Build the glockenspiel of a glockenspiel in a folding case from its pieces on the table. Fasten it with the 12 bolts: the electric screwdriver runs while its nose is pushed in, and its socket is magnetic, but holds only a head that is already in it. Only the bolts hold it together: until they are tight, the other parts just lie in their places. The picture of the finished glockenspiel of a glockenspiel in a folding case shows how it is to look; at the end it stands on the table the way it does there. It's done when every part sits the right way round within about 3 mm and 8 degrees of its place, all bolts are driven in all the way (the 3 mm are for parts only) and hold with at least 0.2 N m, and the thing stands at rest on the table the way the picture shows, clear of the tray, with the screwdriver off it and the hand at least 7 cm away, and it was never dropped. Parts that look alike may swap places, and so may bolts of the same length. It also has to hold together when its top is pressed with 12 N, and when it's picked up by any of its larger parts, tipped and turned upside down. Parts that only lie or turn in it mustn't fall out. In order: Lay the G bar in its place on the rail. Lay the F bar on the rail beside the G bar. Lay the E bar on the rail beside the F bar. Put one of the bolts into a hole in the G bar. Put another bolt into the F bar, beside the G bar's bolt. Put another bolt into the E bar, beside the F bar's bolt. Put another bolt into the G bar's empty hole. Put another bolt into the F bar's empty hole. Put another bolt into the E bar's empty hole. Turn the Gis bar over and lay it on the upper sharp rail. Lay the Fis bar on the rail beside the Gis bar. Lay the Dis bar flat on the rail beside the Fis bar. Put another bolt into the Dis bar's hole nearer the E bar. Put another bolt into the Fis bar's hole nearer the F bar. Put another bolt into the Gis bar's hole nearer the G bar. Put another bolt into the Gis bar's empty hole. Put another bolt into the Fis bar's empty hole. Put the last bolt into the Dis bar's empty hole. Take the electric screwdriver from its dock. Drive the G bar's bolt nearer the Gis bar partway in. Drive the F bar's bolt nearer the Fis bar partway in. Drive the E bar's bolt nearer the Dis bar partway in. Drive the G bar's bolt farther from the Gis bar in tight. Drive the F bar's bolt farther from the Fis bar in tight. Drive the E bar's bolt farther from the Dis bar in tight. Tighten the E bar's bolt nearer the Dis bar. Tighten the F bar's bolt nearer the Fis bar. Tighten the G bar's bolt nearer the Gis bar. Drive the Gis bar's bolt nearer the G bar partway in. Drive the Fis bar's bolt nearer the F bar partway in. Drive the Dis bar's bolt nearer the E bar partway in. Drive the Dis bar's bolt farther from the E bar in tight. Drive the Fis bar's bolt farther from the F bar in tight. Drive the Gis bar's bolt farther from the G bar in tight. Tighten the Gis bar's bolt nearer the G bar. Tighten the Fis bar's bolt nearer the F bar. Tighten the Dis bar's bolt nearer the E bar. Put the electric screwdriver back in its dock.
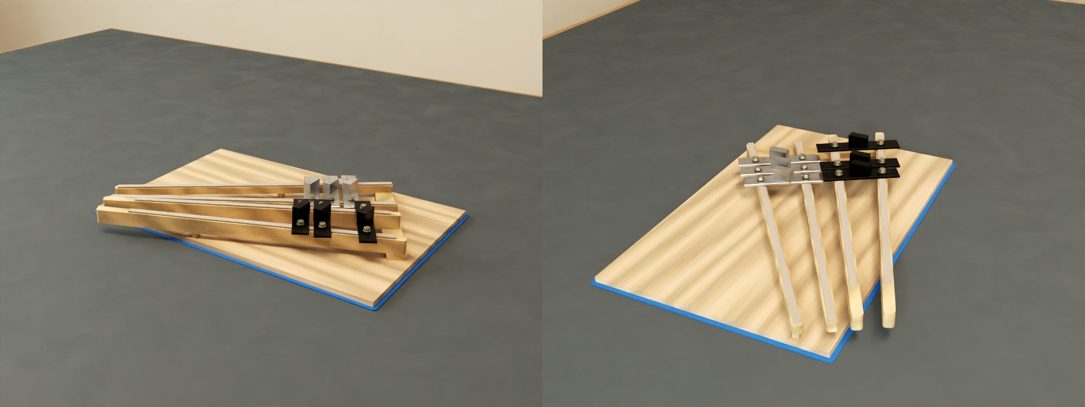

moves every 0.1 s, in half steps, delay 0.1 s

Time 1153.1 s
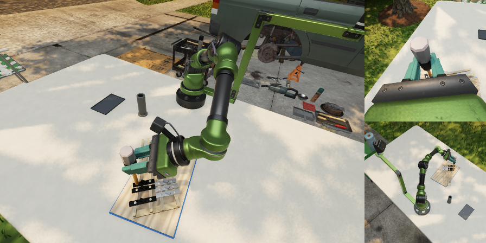C544 R471597305413549505500490600029e535546375

R500506500
R500508500
R500508500
R500508500
R502510501
